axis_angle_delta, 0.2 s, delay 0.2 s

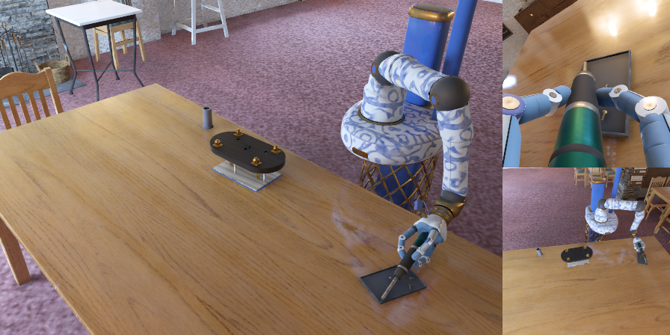R 432 360 53, 95 4 -31, -25 -52 -82, 22, tips 0 -25 145, 16 8 145, -12 6 146. Base. Camera 1382 713 933, -59 -60 -54, -72 70 0

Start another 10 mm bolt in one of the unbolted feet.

position: 0.2 0.1 0.0; rotation: 0.93 0.03 -0.36 15.4; gripper: 0.6; thumb: 0.1 3.3 -2.0; index: -2.9 -2.8 -2.8; middle: 2.1 -1.5 -1.5
base: 0.0 0.0 0.0
